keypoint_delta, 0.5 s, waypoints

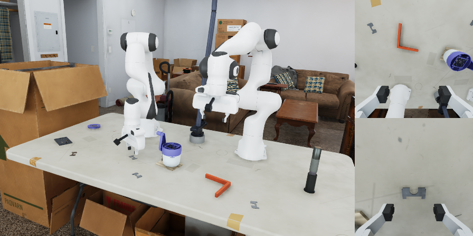R -224 615 1415, 0 100 0, -61 0 79, 64. L 178 343 1181, 0 100 0, -91 0 42, 80. Camera 662, 1 28 96, 100 -4 0

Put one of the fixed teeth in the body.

R498533498503501497497501504 L500500500
